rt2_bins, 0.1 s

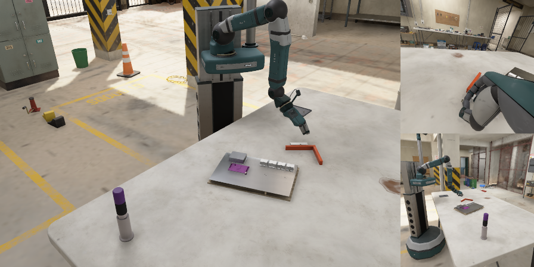R 466 308 48, 1 52 -85, 100 -3 0, 0, tips 18 39 107, 19 52 108, 7 44 68. Base. Camera 1773 -338 815, -87 10 -48, 14 99 -4

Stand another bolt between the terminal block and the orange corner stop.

0 137 114 125 128 128 120 254 128 128 128 128 128 128 128 128 128 128 128 128
